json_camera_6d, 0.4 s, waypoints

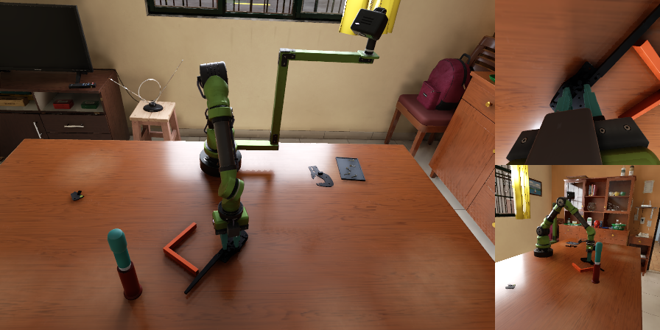R -53 233 951, -5 79 61, -96 13 -24, 25. Camera 797, 5 -79 -61
{"arm": {"position": [-0.053, 0.233, 0.951], "rotation": [0.272, 0.596, -0.755, -0.961, 0.131, -0.243], "gripper": 0.025}}

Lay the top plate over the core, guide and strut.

{"arm": {"position": [-0.021, 0.196, 0.965], "rotation": [0.394, 0.573, -0.718, -0.918, 0.207, -0.338], "gripper": 0.025}}
